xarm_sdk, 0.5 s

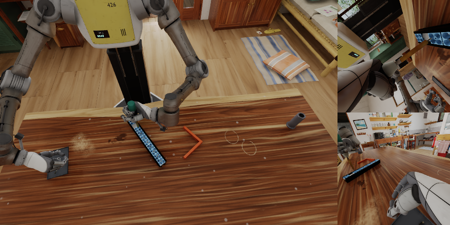R 605 -277 72, -48 42 -77, 71 70 -6, 0, tips 18 39 122, 19 62 123, 7 47 80, -11 43 71. L 505 13 194, 35 -94 -3, 94 35 3, 0, tips 22 -64 116, 21 -41 73, 6 -40 72, -10 -37 66. Base. Camera 954 203 869, -56 4 -83, 11 99 -2
right.set_servo_cartesian([604.7, -277.3, 71.5, -175.9, -39.2, 132.0])
right.set_gripper_position(0)
right.move_thumb(17.8, 39.2, 121.9)
right.move_index(18.8, 62.1, 123.5)
right.move_middle(7.1, 46.7, 79.7)
right.move_ring(-10.9, 43.3, 71.1)
left.set_servo_cartesian([505.3, 13.3, 193.8, 139.0, 87.5, 69.3])
left.set_gripper_position(0)
left.move_thumb(22.4, -63.9, 115.5)
left.move_index(21.4, -40.8, 72.6)
left.move_middle(5.9, -39.8, 72.4)
left.move_ring(-10.4, -37.0, 65.6)
base.move(0.0, 0.0, 0.0)

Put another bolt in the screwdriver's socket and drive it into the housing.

right.set_servo_cartesian([636.5, -309.1, 53.1, -175.8, -22.6, 147.2])
right.move_index(18.7, 62.2, 123.5)
right.move_middle(7.0, 46.7, 79.7)
right.move_ring(-11.0, 43.9, 71.4)
left.set_servo_cartesian([505.1, 13.2, 194.2, 143.8, 87.3, 74.0])
left.move_thumb(23.5, -71.1, 110.9)
left.move_index(21.6, -46.8, 62.5)
left.move_middle(5.7, -49.8, 63.5)
left.move_ring(-11.1, -44.1, 58.8)
base.move(0.1, -0.1, 0.0)
